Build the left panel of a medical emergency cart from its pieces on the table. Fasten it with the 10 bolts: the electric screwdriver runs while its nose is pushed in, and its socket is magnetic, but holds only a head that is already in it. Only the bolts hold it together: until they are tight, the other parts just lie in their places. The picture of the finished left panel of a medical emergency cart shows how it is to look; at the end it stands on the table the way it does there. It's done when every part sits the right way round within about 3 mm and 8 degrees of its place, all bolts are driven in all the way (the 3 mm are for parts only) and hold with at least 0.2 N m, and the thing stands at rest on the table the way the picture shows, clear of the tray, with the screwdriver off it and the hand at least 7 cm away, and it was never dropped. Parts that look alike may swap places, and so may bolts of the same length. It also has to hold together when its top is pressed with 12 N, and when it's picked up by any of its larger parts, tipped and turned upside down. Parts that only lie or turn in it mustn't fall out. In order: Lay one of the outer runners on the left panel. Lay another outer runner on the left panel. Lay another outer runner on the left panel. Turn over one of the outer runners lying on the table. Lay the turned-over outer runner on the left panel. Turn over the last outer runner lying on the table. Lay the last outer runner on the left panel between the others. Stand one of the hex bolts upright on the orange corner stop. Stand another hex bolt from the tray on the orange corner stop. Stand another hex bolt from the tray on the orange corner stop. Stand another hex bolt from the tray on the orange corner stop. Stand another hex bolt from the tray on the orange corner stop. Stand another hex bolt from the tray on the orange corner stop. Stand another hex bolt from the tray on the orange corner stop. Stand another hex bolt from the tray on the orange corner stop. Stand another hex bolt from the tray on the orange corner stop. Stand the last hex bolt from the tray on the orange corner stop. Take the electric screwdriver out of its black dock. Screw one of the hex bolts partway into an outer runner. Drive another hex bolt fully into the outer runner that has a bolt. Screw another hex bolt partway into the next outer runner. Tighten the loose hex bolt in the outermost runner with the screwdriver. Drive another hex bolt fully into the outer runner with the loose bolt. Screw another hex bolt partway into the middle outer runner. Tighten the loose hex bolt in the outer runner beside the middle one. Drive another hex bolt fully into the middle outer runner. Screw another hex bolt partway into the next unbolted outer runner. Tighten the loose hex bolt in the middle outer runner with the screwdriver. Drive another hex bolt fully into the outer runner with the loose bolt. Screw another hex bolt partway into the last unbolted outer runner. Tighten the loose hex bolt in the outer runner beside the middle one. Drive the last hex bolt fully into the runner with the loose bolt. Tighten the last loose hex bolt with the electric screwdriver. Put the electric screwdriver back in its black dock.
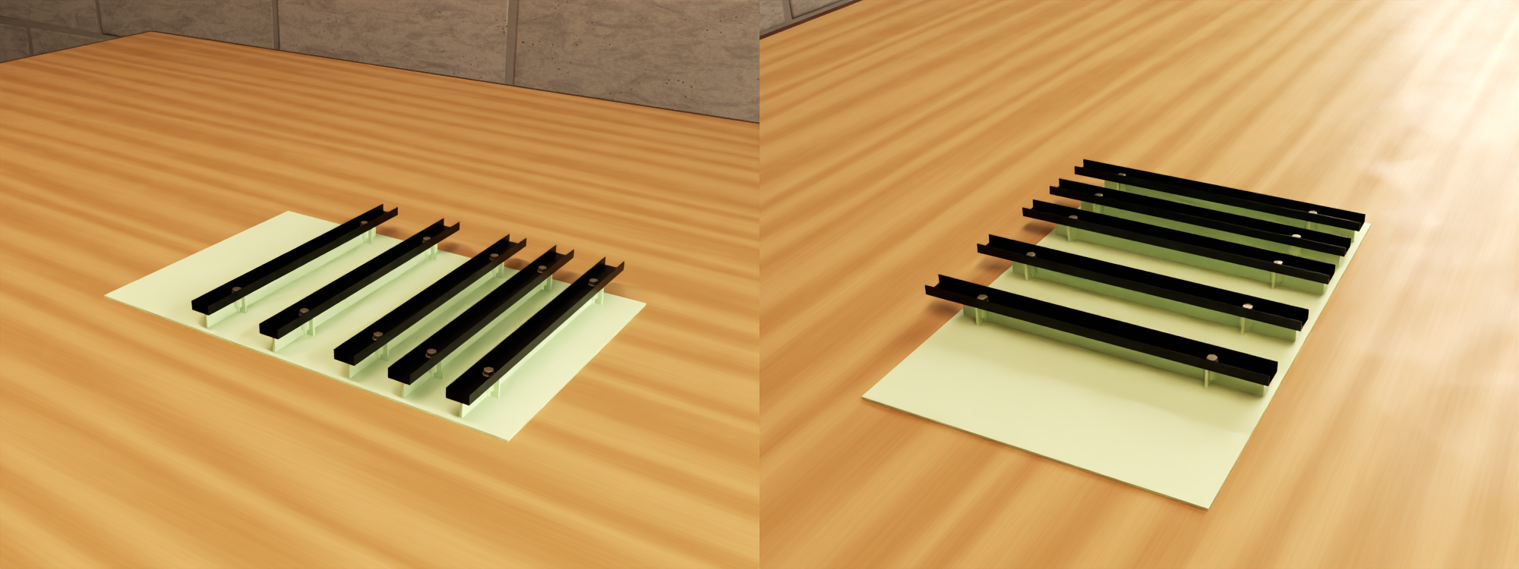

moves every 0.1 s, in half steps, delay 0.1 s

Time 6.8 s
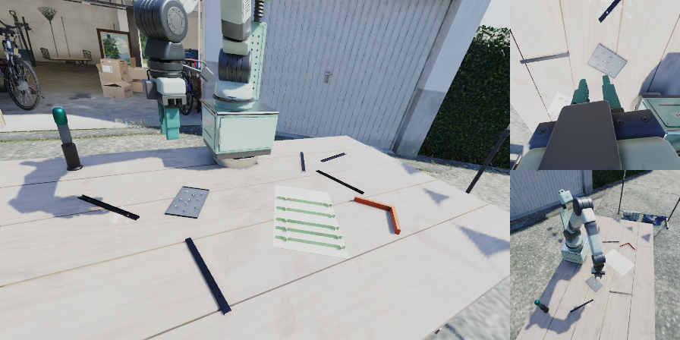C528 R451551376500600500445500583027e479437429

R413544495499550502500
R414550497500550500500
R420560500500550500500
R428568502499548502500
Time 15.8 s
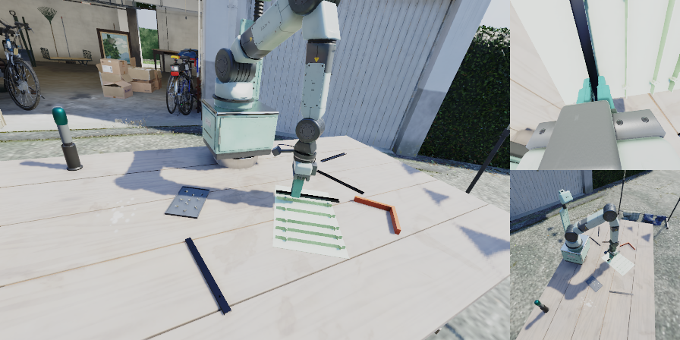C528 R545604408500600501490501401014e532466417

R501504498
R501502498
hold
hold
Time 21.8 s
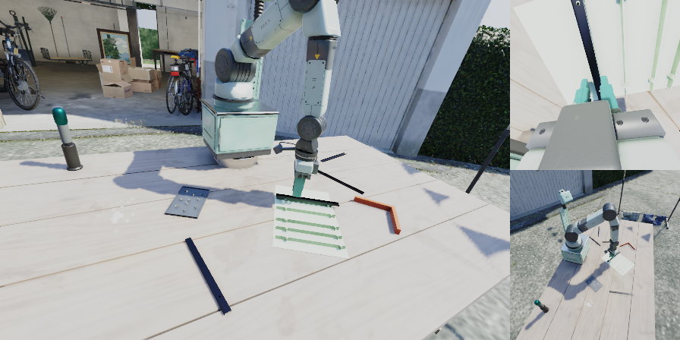C528 R548600410500600500480500402027e534462422

R570484562500528500500
R572492572500526500500
R572496579500524500500
R568500579500522500500
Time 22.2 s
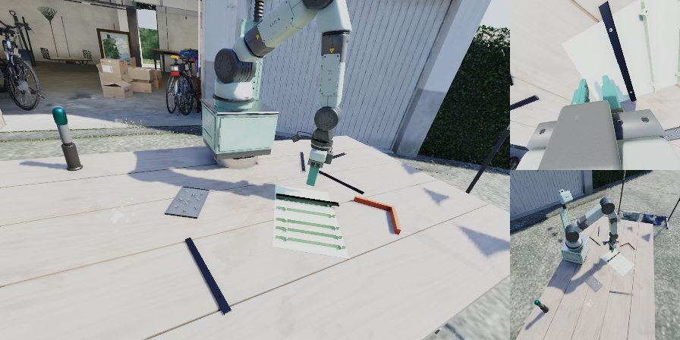C528 R564597424500600500460500408027e545460437

R563502579500522500500
R565506580500522500500
R564508577500522500500
R557512569500522500500
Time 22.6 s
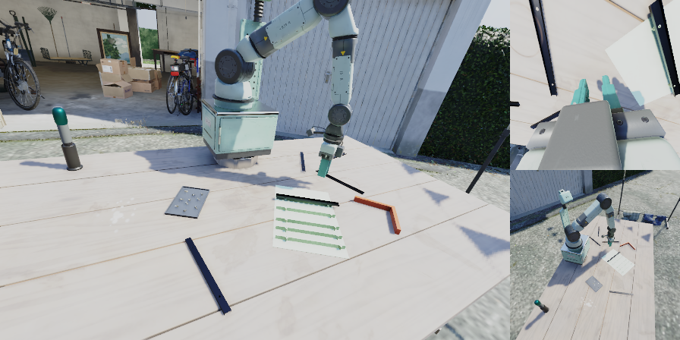C528 R579598442499600500445500417027e555463454

R550514565501522498500
R539518555501522498500
R530522544498522499500
R517524529500516500500
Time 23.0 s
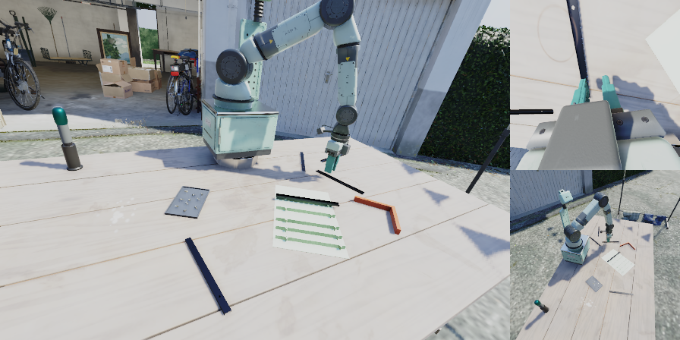C528 R588601454500600500433500426027e560466463

R510524516500510500500
R503520504
R503512499
R501508498
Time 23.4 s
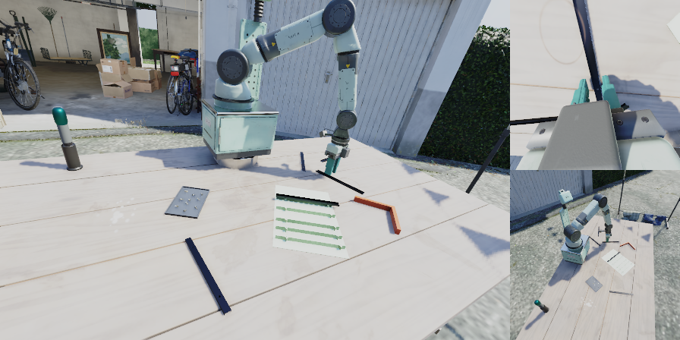C528 R591606458500600500426499432027e563471467

R501506498
hold
hold
hold
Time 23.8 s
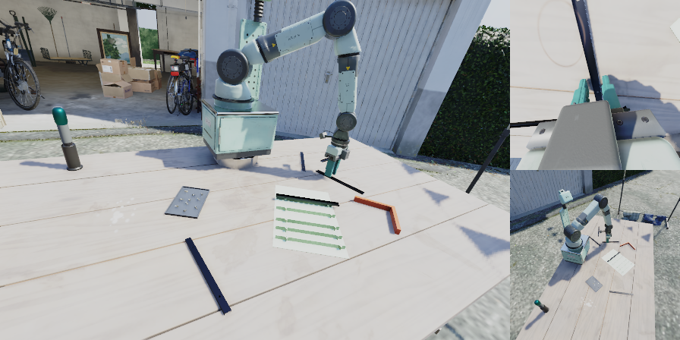C528 R591607458500600500427500432027e564472466

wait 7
R501506498
R501512498501502498500
R501512498
R501508498500500500500
R503504499
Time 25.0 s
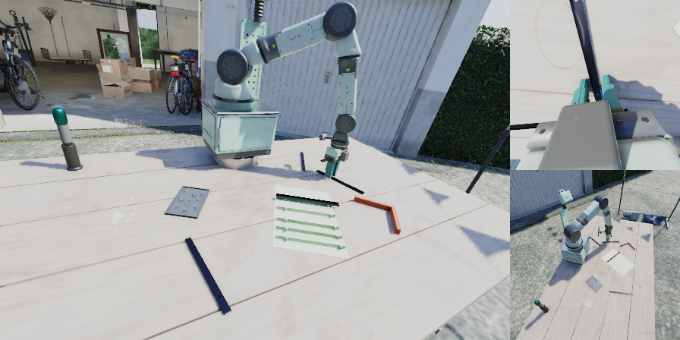C528 R591609457500600500426500433027e564474465

hold
R500502500
R500502500500500500483
hold
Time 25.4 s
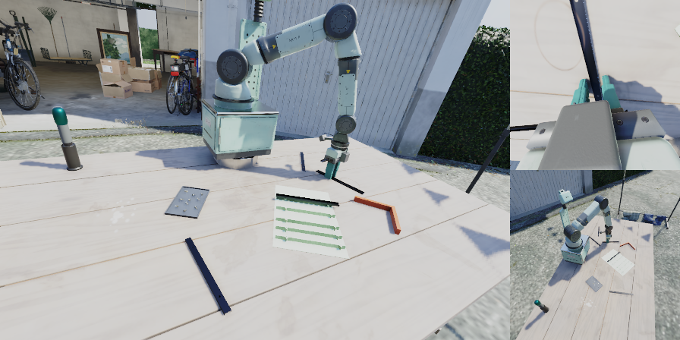C528 R591610457500600500426500433027e565475465

hold
hold
hold
hold
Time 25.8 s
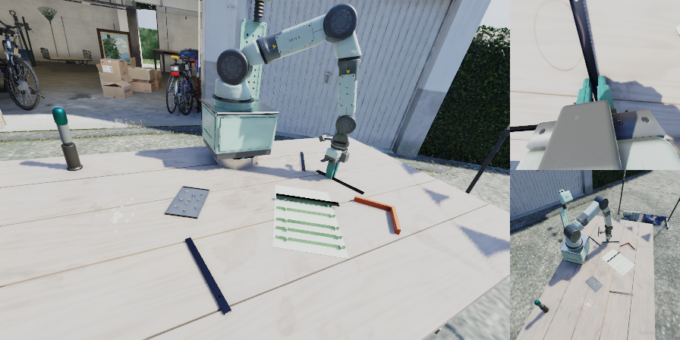C528 R591610457500600500426500433014e565475465

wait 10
R500498500
R498482499
R499462497500498500500
R490450475500488500500
R476446445500480500500
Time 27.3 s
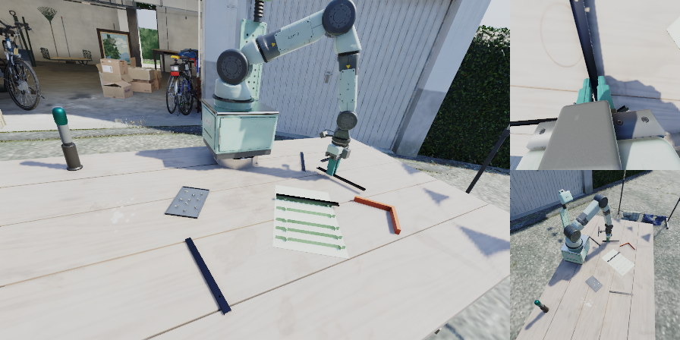C528 R590603455500600500429500430014e561468464

R465458422502478501500
R457470411500478500500
R454480403500480500500
R455488402500482500500
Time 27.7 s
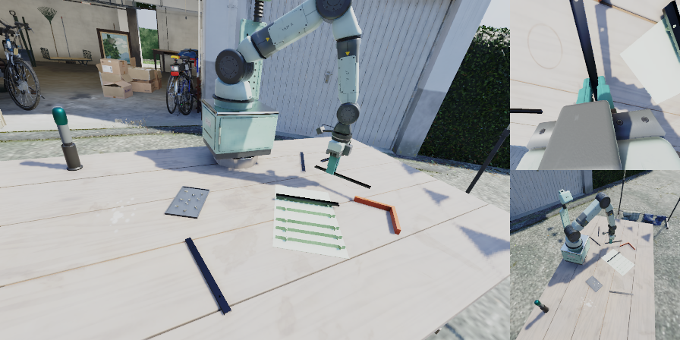C528 R583596439501600500440501420014e554463453

R454492403499482502500
R453492402499484502500
R454496405500486500500
R453500407500486500500
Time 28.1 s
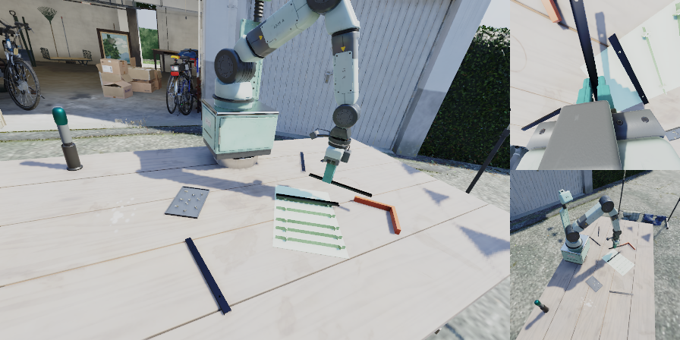C528 R571594414500600500452500412014e542461432

R455502411500484500500
R454500408500484500500
R455498411498486499500
R454498405498486499500
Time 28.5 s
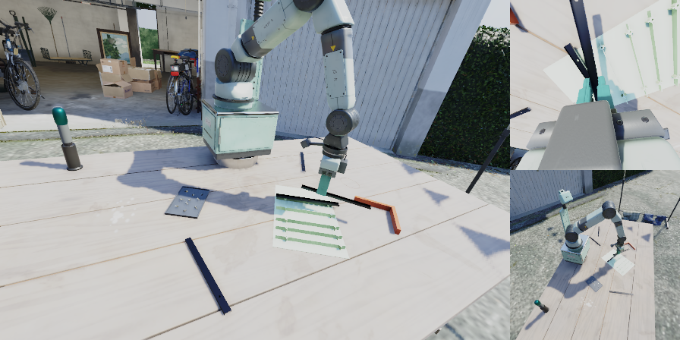C528 R562594397500600500462500408014e534463422

R451504406500484500500
R449512405500484500500
R451514411500484500500
R453510416498482499500
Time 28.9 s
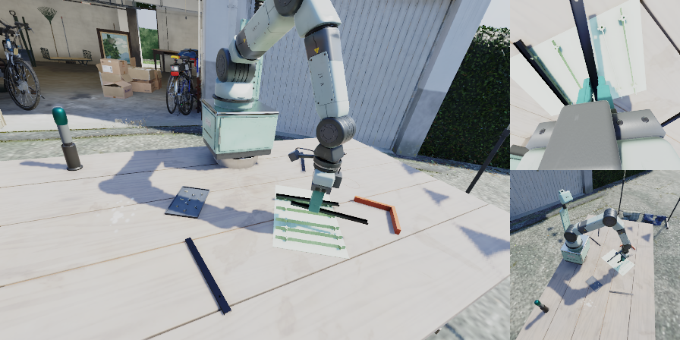C528 R549596373500600501475501403014e519469406

R455516428498482499500
R459526444500482500500
R473530464500486500500
R486530479500492500500
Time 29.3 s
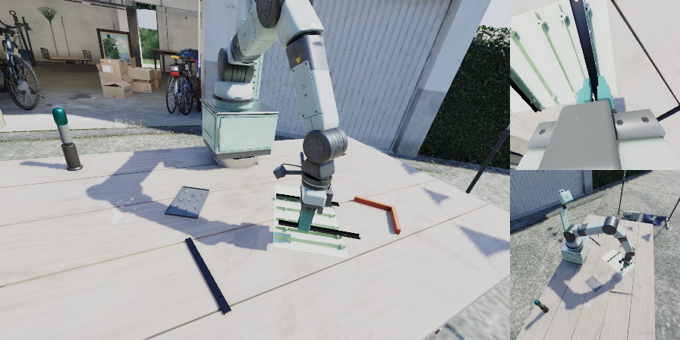C528 R541600362500600501486501401014e513474400

R496526491498496499500
R500518496
R501510498
R501506498
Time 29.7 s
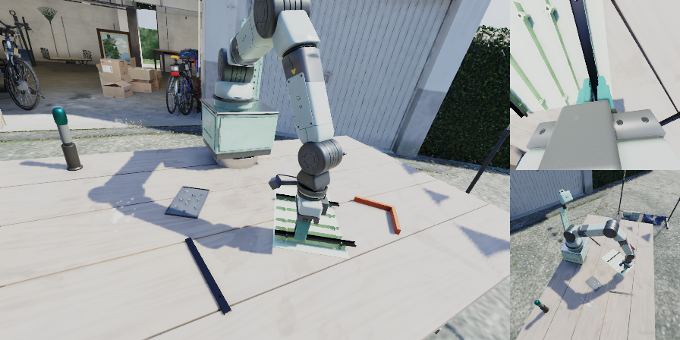C528 R540605360501600500489500401014e512480397

hold
hold
R500500500
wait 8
R499504502
R498506504
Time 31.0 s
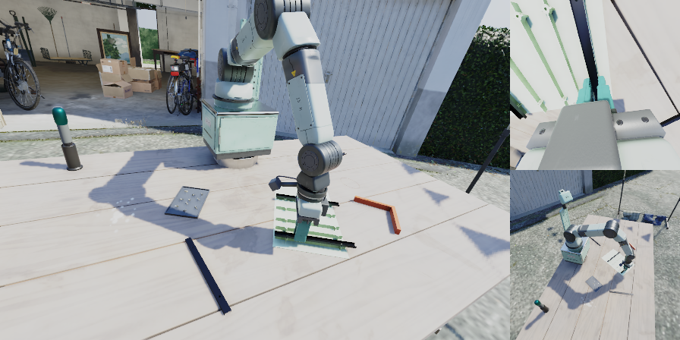C528 R540606360501600500489500401014e512480397

R499506502
hold
R500500500
hold
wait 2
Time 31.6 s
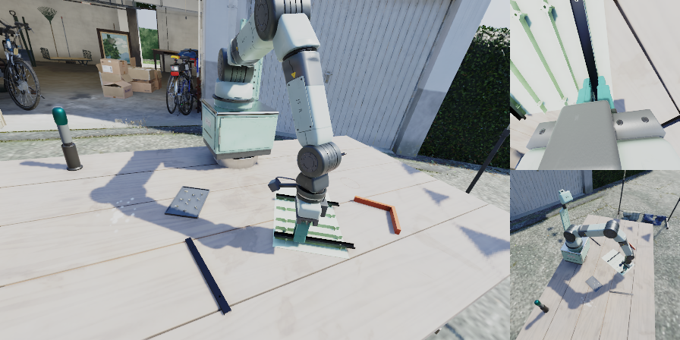C528 R540607360501600500489500401014e512481397

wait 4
R500500500500500500514
R500500500500500500509
hold
hold
hold
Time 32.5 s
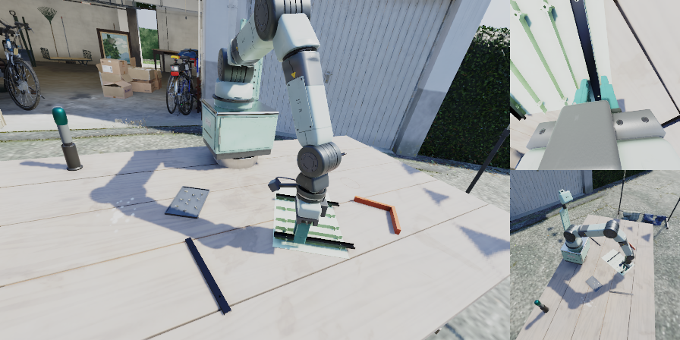C528 R540607360501600500489500401023e512481397

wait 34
R500496500
R503480504500498500500
R507460513500494500505
R524454537500486500500
R540458563500480500500
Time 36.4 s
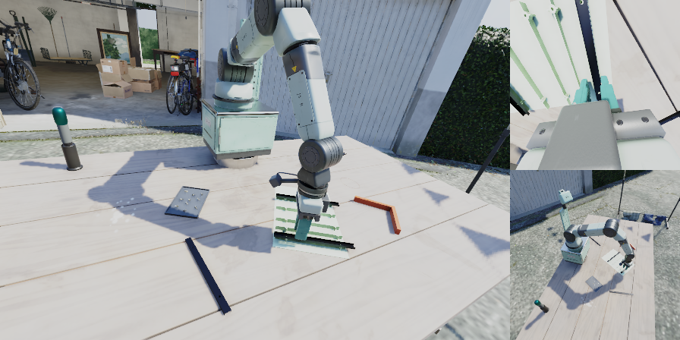C528 R541601362501600500493500400026e512474400

R548468582500480500500
R552476589500482500500
R555484590500484500500
R556490593502486501500
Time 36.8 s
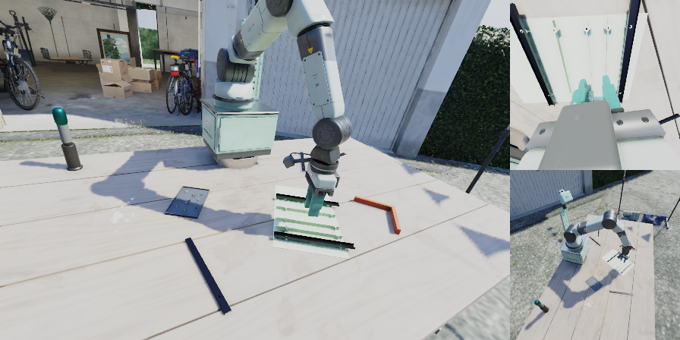C528 R553594380501600499507499400028e521465410

R554492594502488501500
R553492591500488500500
R553494596500486500500
R549498594500488500500
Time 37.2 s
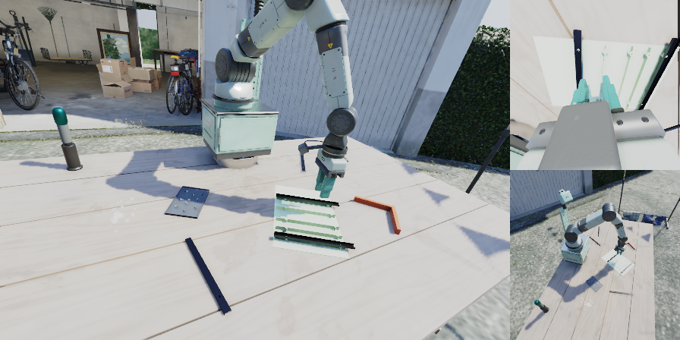C528 R565593401501600500517500402028e532461421

R549498598500488500500
R545498598500490500500
R544498600502490501500
R545500598502488501500
